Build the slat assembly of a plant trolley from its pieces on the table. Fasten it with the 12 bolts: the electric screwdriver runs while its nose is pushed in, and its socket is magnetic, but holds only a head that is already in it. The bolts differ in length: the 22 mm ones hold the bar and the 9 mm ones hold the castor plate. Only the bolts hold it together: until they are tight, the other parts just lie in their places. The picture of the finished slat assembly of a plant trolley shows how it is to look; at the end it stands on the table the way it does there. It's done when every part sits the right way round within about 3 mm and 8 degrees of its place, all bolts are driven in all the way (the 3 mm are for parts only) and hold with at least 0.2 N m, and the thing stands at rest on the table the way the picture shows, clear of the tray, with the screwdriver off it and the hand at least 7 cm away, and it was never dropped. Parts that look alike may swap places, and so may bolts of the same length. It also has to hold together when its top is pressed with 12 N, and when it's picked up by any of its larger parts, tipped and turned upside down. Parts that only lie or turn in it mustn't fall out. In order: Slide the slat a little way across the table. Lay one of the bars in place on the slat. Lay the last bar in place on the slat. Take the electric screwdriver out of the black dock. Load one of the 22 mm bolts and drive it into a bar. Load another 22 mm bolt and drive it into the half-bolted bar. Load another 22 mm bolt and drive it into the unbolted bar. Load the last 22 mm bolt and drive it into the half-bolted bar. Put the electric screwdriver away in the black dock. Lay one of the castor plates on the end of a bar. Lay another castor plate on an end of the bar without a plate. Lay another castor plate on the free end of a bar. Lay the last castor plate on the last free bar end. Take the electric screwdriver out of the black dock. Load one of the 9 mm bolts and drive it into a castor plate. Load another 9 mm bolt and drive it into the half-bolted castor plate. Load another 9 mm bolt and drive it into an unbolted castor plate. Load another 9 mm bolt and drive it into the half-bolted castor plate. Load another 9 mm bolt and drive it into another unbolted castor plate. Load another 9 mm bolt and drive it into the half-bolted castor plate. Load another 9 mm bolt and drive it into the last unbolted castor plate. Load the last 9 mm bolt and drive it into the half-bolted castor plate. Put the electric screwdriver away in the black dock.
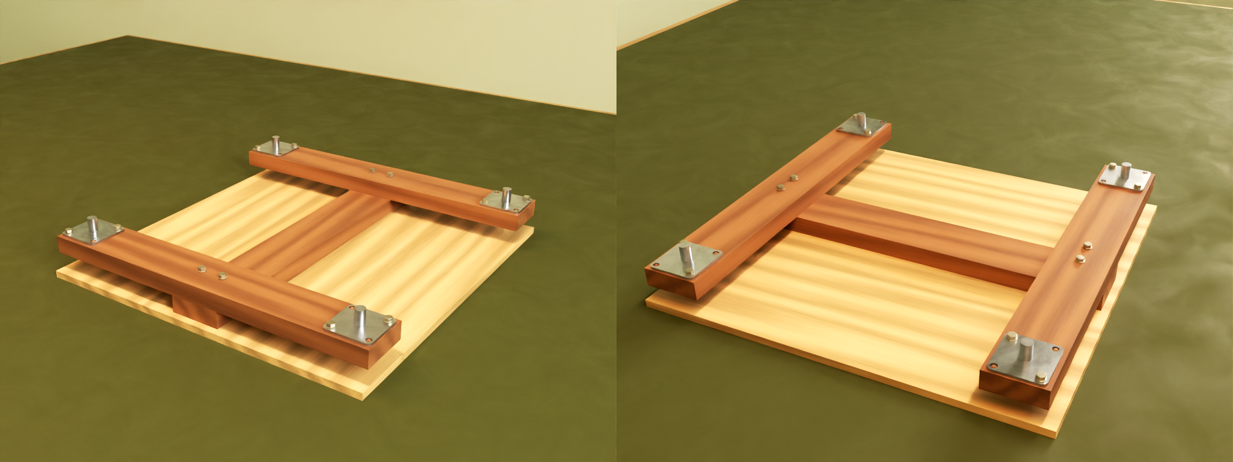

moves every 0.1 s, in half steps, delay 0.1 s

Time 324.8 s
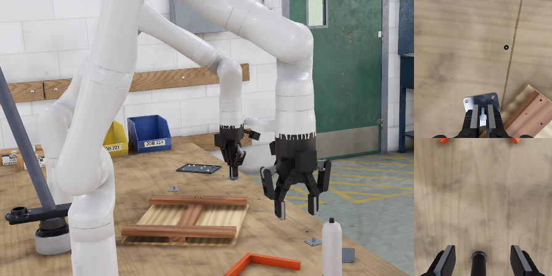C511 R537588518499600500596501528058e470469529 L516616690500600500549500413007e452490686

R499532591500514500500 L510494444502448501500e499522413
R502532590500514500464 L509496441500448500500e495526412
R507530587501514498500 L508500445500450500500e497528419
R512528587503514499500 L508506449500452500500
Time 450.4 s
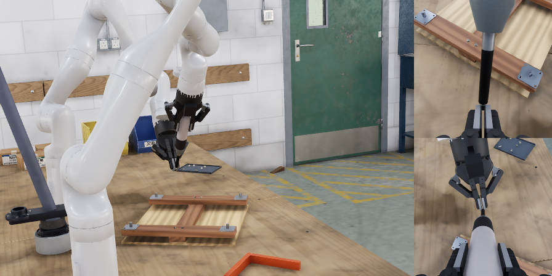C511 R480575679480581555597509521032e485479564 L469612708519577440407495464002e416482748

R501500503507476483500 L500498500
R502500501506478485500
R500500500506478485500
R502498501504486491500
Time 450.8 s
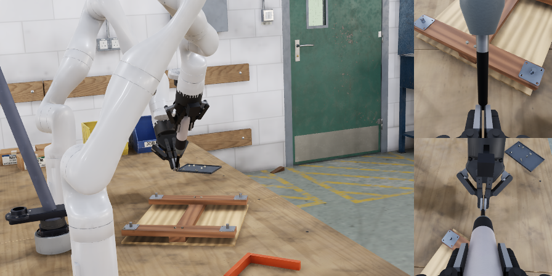C511 R480575679481581555591494541032e488480563 L469612708521577440405500468002e414482748

R500498500499504502500
R500498500497514507500
hold
hold
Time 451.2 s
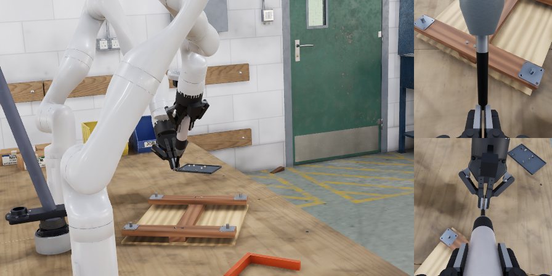C511 R479575679481581555592496539032e488480563 L469612708521577440405500467002e414482748

R502498501500502500500
hold
hold
hold
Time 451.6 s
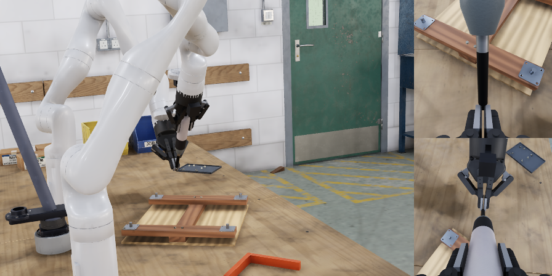C511 R480575679481581555592496539032e488480563 L469612708521577440405500467002e414482748

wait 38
L501500498500500500506
hold
hold
hold
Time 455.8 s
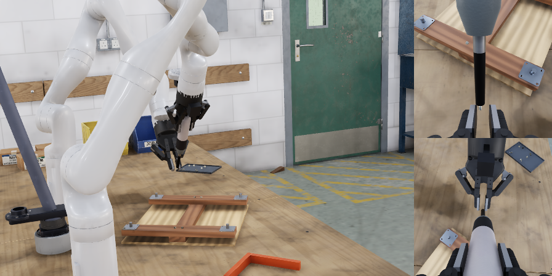C511 R480575679481582555592496538032e487480563 L469612708521577440405500467012e414482748

hold
R501494498
R500490494 L499500502
R504482491 L497498507
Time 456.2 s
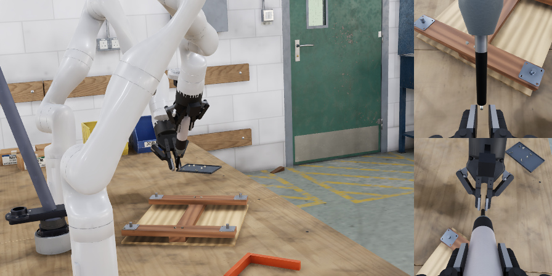C511 R480574679481582555592496538032e487479563 L469612708521577440405500467012e414482748

R502480484 L497494514
R494486474496498498500 L493490521
R478494459489496495500 L493492527502500501500
R463496442484494491500 L503498540507498503500
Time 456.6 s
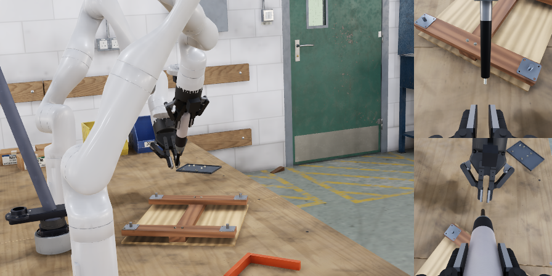C511 R479571675481583552592496539032e485478560 L468611711521577440405500467012e413482748

R458494429481494488500 L514504551513498505503
R452498422479494489500 L519508569520500510503
R453496420477494488500 L524512583525498513503
R454496418476492490500 L527512593528498511496
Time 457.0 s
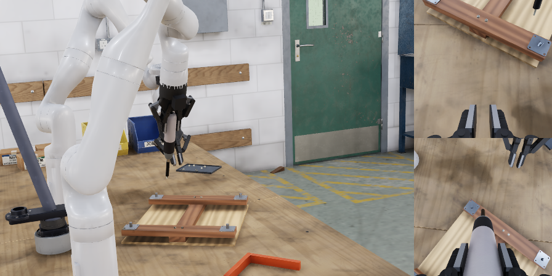C511 R468571657488592537589494545032e469469555 L472612726516586451406499466015e416481745

R451496419476492490500 L526512595530498512500
R451498419476492490500 L526512595529496514500
R451498419476492490500 L527512593530498512500
R453498420476492490500 L528512596530498512500
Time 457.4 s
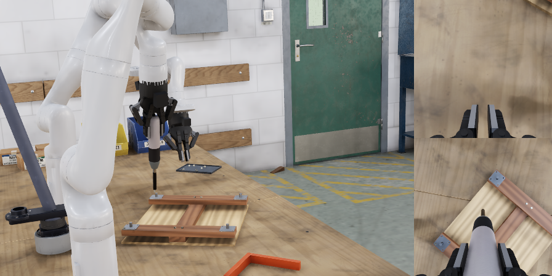C511 R459570642493597522587496550032e460466552 L477614744510594468407497464010e421481742

R452498422478492491500 L528512596530496512500
R455502425477492493500 L528514596530496512500
R461508432479494493500 L528514594530498512500
R474520457486496497500 L528512594530498510500e559528479
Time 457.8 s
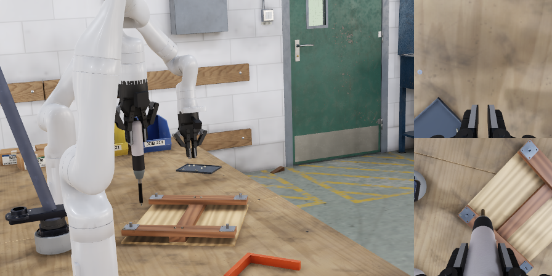C511 R449571626498600505583499555032e450464548 L483617765502599488408497461010e431485739

R488530482 L528512594532496511500
R499530497 L526512595532496511500
R500522500 L525514591530498510500
R499514502 L521530580527498509500
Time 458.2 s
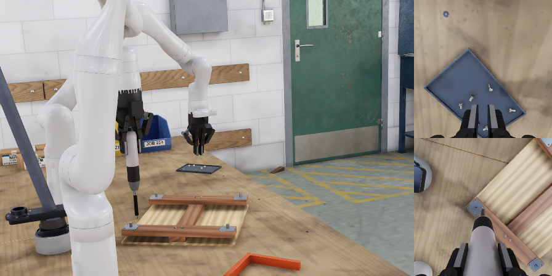C511 R447577622499600501583500556032e451464550 L489620788493599513409499458010e446495736

R500508500 L519548560518498508500
L509554532511500505500
L504542512
R502498501 L503524499
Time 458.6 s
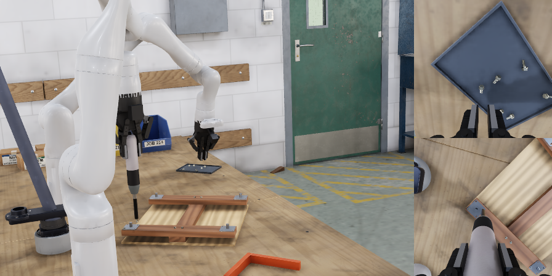C511 R447579622499600501583500556032e452464551 L491629796490597521410500457010e453503737

R502498501498500499500
hold
hold
hold
